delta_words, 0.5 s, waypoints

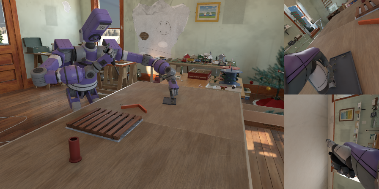R -184 82 1295, 43 -66 62, 70 -19 -69, 0, tips 67 95 79, 21 34 77, 5 30 65, -11 30 63. L 235 455 1408, 2 99 -13, -18 14 97, 0, tips 17 -40 106, 19 -52 108, 7 -45 63, -10 -43 56. Base. Camera 1237, 1 29 96, 100 -2 0

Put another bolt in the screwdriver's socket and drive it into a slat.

R up 1 tipaway 0t497501500i500500496m500503496r500502499 L up 5t503484490i504515490m500500500r500501500 B500500500
